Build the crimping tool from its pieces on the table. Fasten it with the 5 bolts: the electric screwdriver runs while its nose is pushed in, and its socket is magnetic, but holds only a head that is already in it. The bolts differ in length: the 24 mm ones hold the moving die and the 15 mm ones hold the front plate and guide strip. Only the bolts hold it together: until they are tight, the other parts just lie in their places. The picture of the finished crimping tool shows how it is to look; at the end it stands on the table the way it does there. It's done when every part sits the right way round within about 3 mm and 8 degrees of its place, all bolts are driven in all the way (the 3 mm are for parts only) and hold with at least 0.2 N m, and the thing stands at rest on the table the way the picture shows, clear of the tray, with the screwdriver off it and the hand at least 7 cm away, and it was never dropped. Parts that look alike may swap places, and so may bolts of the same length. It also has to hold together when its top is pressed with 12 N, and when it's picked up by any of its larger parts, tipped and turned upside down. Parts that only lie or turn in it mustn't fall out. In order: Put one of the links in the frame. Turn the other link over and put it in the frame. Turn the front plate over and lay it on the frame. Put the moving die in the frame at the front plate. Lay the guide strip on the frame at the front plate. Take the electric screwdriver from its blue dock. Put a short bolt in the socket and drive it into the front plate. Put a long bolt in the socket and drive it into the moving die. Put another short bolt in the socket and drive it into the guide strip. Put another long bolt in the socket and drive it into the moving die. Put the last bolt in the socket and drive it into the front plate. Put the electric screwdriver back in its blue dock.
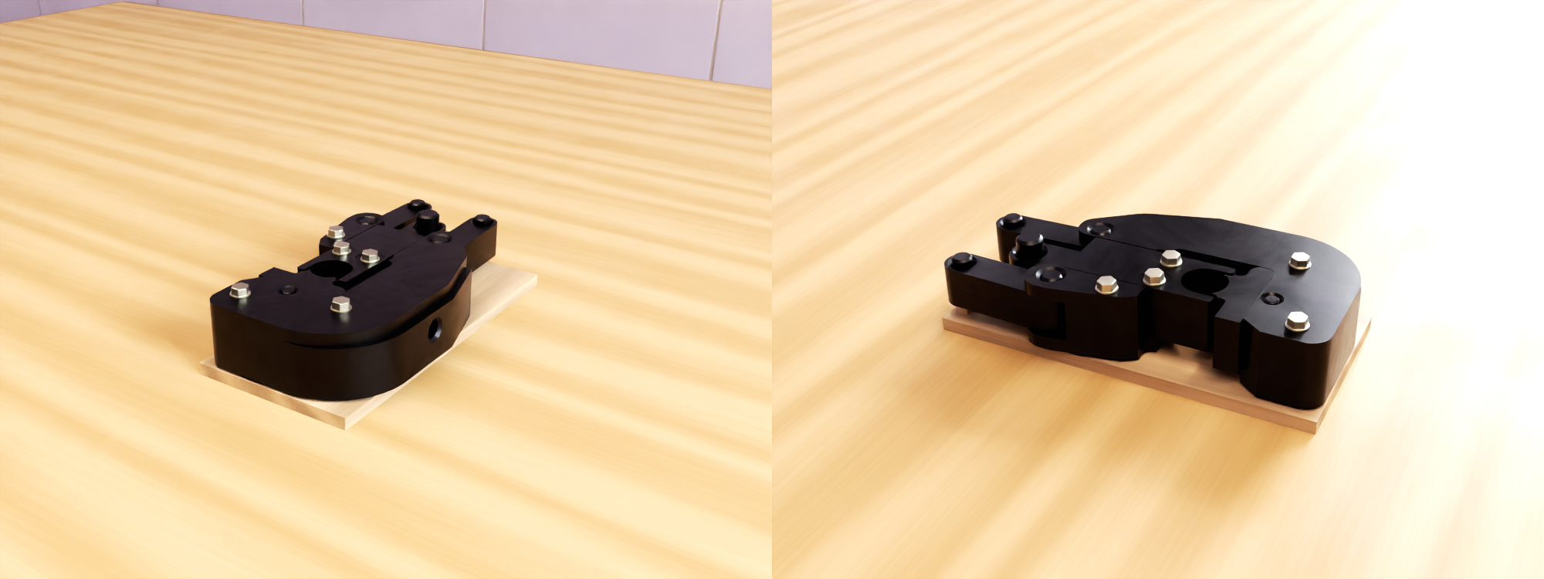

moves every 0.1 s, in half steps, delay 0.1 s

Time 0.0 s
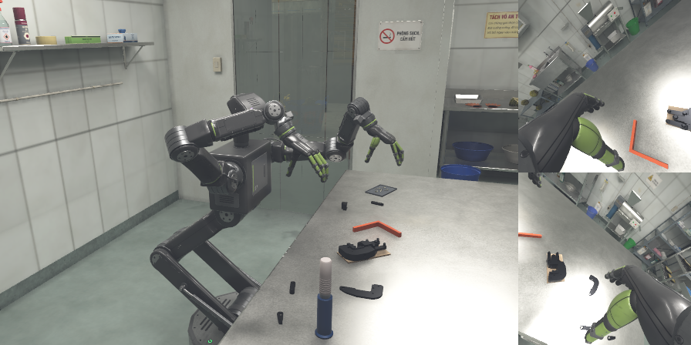C517 R536600580501600500592499462096t515488623i521606624m504606625r487607622l472604602e441571575 L615609648499600500407499538096t515512623i521394624m504394625r487393622l472396602e582613712

R498498502 L498498502
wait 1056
Li499500500m500505500r500501500
Li497500500m500529496r500518501l500505503
Li495500500m501554477r501547490l503533506
Li495500500m502553460r502563461l507560489
Lm502532455r502545449l507558460
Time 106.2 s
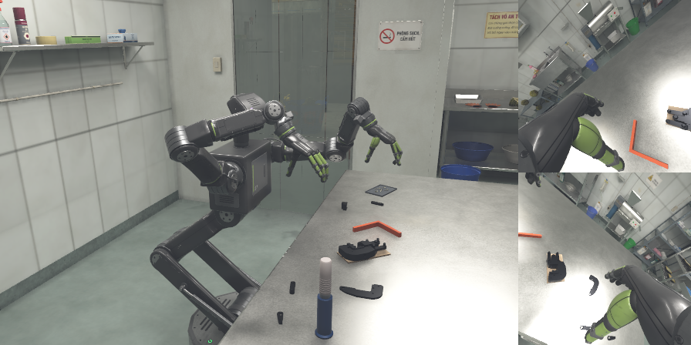C517 R536600580501600500592499462096t515488623i521606624m504606625r487607622l472604602e441571575 L615609648499600500407499538081t515512623i517395624m505436613r488427618l474416609e582613712

Lr501519457l502531454
Lm500501489l501507471
Lm500501496r501501494l500499489
Lr501500498l501499496
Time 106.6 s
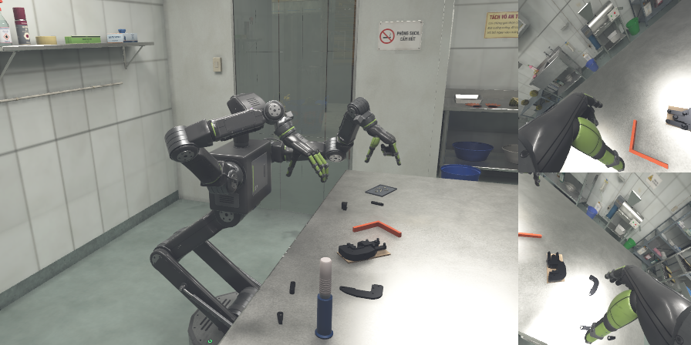C517 R536600580501600500592499462096t515488623i521606624m504606625r487607622l472604602e441571575 L615609648499600500407499538072t515512623i515395624m506456576r489460568l478462564e582613712

Lr500500498
hold
Lr500500499l500500499
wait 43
R499492504 L499494504
R499482504e500484500 L499482504
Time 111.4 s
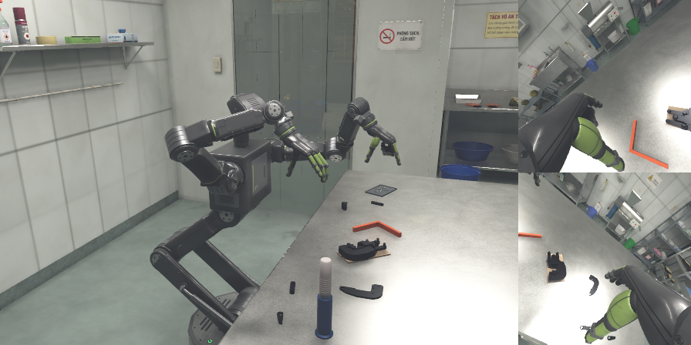C517 R536600580501600500592499462096t515488623i521606624m504606625r487607622l472604602e441571575 L615609648499600500407499538072t515512623i515395624m506457574r490460566l478461560e582613712

R498468502e500470498 L498468502
R498456502e500458498 L498456502
R498448502e500450500 L498450502e500450500
R498440502e500440500 L498440502e500442500
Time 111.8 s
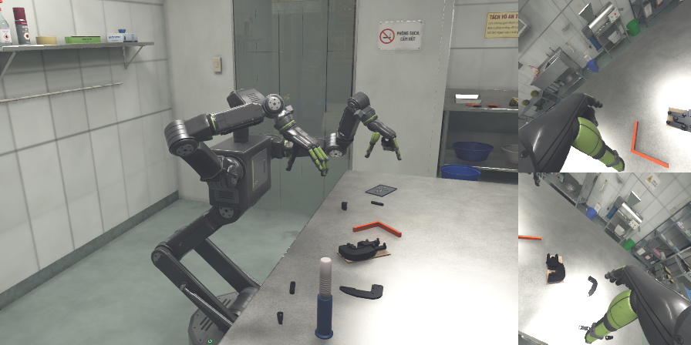C517 R536593580501600500592499462096t515488623i521606624m504606625r487607622l472604602e441562575 L615602649499600500407499538072t515512623i515395624m506457574r490460566l478461560e582604712

R499434504e500434498 L498434502e500436500
R499430504e499428494 L498430502e502432500
R498432502e498424490 L499430504e502434500
R498436502e497424486 L499434504e504438499
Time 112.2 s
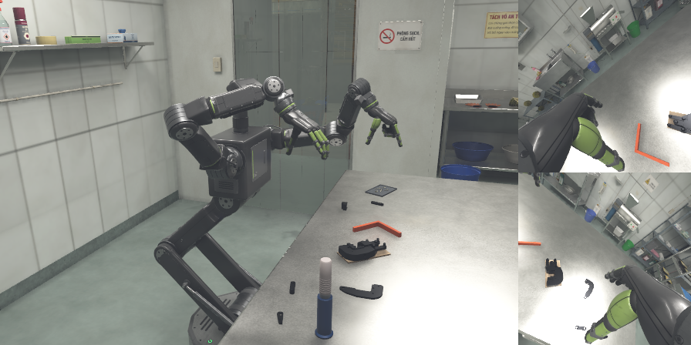C517 R536578580501600500592499462096t515488623i521606624m504606625r487607622l472604602e441550577 L615588649499600500407499538072t515512623i515395624m506457574r490460566l478461560e581590712

R498442502e496426482 L498442502e504446499
R498452502e495434479 L498452502e506456501
R498464502e495444477 L498464502e506466501
R499478504e495458479 L501478504
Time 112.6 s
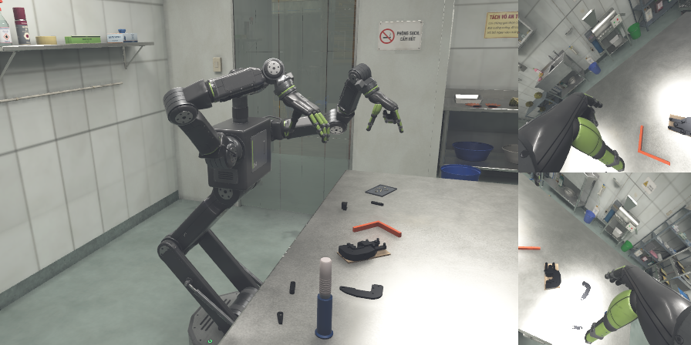C517 R536567580501600500592499462096t515488623i521606624m504606625r487607622l472604602e441540577 L615577648499600500408499538072t515512623i515395624m506457574r490460566l478461560e581580712

Re496474482
L498498502e503504497
R498498502e499498494
hold
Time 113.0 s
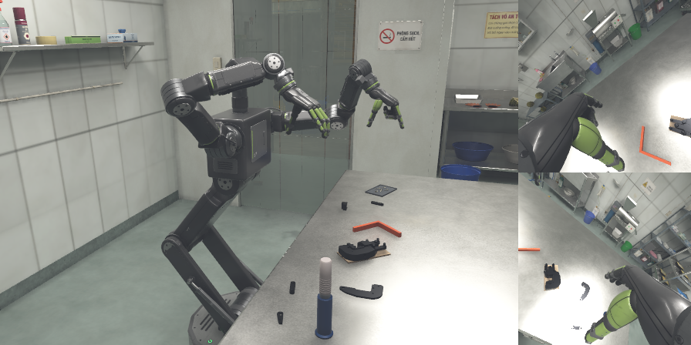C517 R537565580501600500592499462096t515488623i521606624m504606625r487607622l472604602e441535574 L615575648499600499407499538072t515512623i515395624m506457574r490460566l478461560e582579712

hold
hold
hold
B500498500
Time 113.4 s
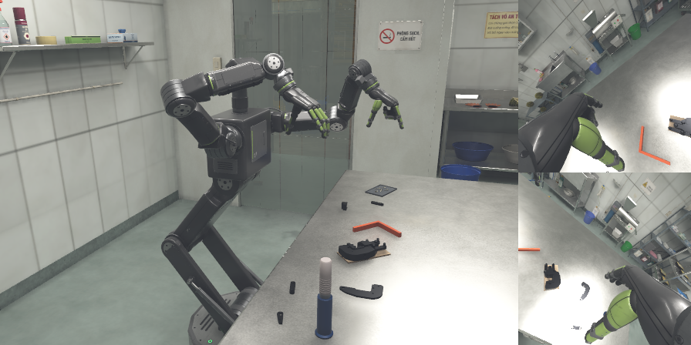C517 R536566580501600500592499462096t515488623i521606624m504606625r487607622l472604602e441536575 L615575648499600500407499538072t515512623i515395624m506457574r490460566l478461560e582579712

B500493500
B501485500
B501477500
B502470499
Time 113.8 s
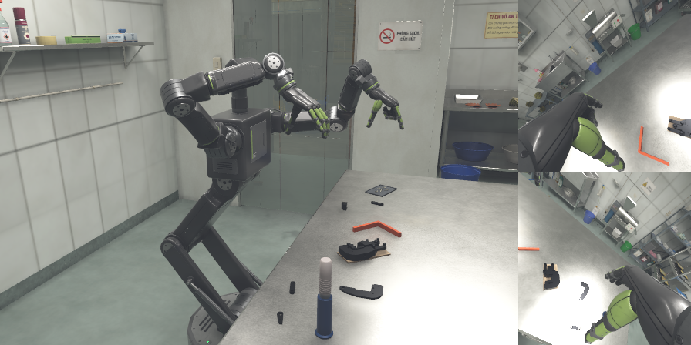C517 R535565577501600499592499462096t515488623i521606624m504606625r487607622l472604602e439536569 L614575646499600499407499538072t515512623i515395624m506457574r490460566l478461560e580579706

B502463499
B502457499
B502451500
B503447499
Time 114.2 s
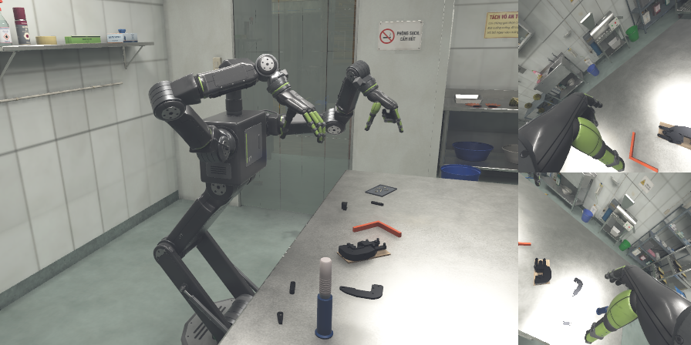C517 R529566560501600499592499462096t515488623i521606624m504606625r487607622l472604602e433536552 L608575628499600499408499538072t515512623i515395624m506457574r490460566l478461560e574579689

B503444499
L498498500 B503441499
B503440499
B503439499
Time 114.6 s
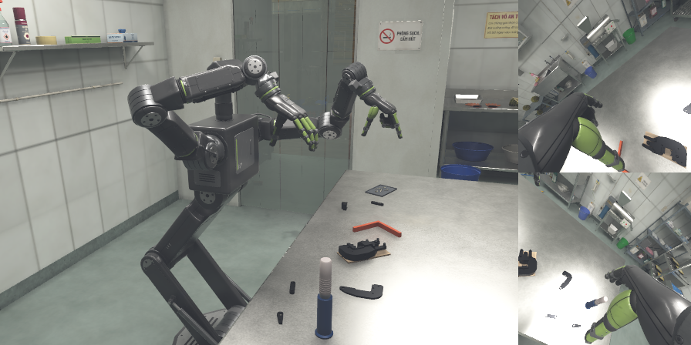C517 R522566540501600500592499461096t515488623i521606624m504606625r487607622l472604602e426536535 L601575608499600500408499538072t515512623i515395624m506457574r490460566l478461560e568579671

B502440499
B502441499
B503444499
B503448500
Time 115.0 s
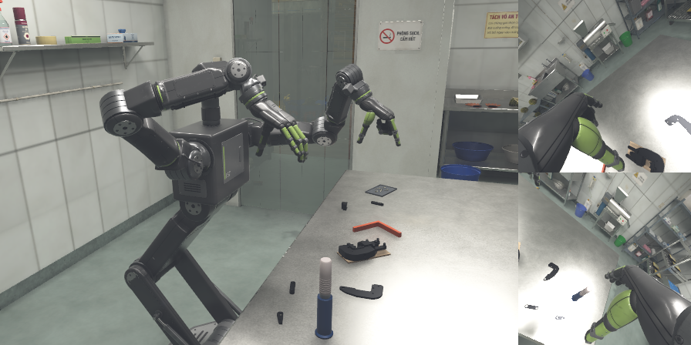C517 R512566514501600500592499461096t515488623i521606624m504606625r487607622l472604602e417536510 L592575582499600500408499539072t515512623i515395624m506457574r490460566l478461560e559579647

B502453500
B502458499
B502465499
B502472500
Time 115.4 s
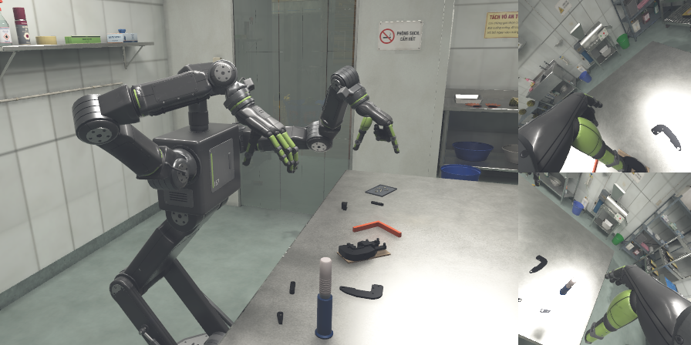C517 R504566493501600500592499461096t515488623i521606624m504606625r487607622l472604602e409536488 L584575561499600500408499539072t515512623i515395624m506457574r490460566l478461560e551579624

B501478500
B501486500
B500494500
hold
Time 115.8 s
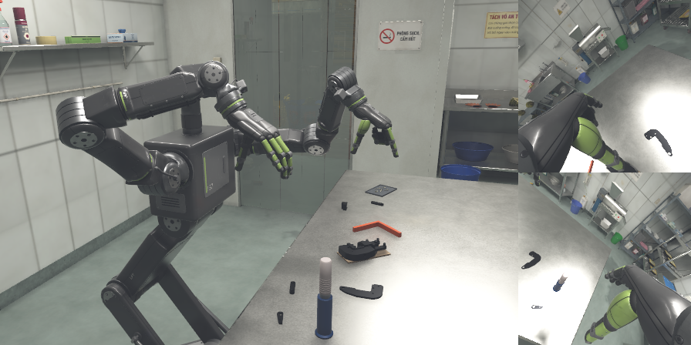C517 R502566485501600500592499461096t515488623i521606624m504606625r487607622l472604602e406536482 L581575553499600500408499539072t515512623i515395624m506457574r490460566l478461560e549579618

hold
hold
hold
hold
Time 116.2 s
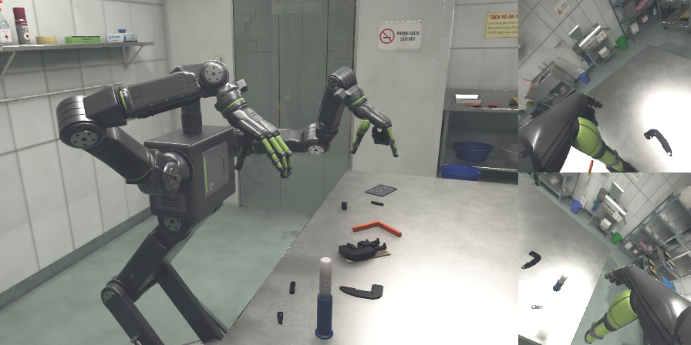C517 R502565486501600499592499461096t515488623i521606624m504606625r487607622l472604602e406536481 L581575554499600499408499539072t515512623i515395624m506457574r490460566l478461560e548579617

hold
hold
hold
hold
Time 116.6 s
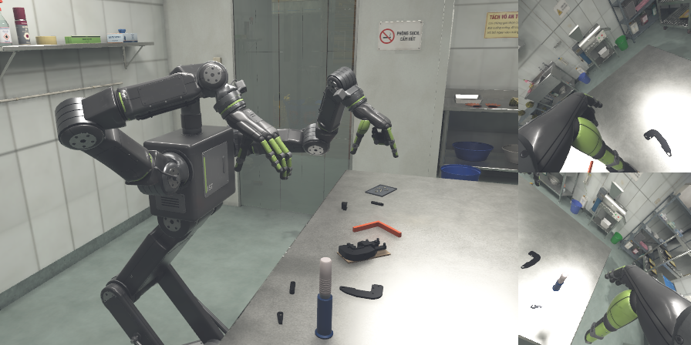C517 R502566485501600500592499461096t515488623i521606624m504606625r487607622l472604602e406536481 L581575553499600500408499539072t515512623i515395624m506457574r490460566l478461560e548579617

hold
hold
hold
hold
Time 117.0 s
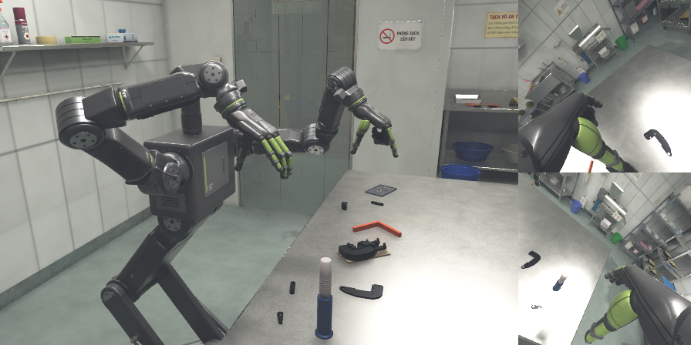C517 R502566485501600500592499461096t515488623i521606624m504606625r487607622l472604602e406536481 L581575553499600500408499539072t515512623i515395624m506457574r490460566l478461560e548579617

hold
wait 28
L498498502t500494502i500512502
L494502499501506496500t500488501i500517498
L488506494502514491500i500516496e505504511
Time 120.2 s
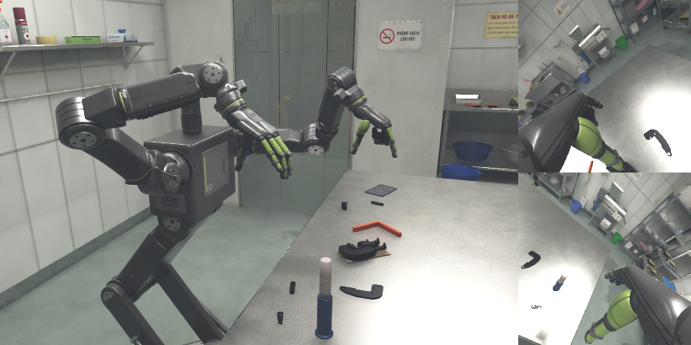C517 R502566485501600500592499461096t515488623i521606624m504606625r487607622l472604602e406536481 L581575553500600500409500540061t515507625i515406625m506457574r490460566l478461560e548580617

L483510489503520487500t500489499i500513487e507502521
Re502504502 L480514486503526485500t500491495i501511485e506502525
L480520484504530483500t500489489i500504493e506508525
L480518482504532481500t501488483i501503494
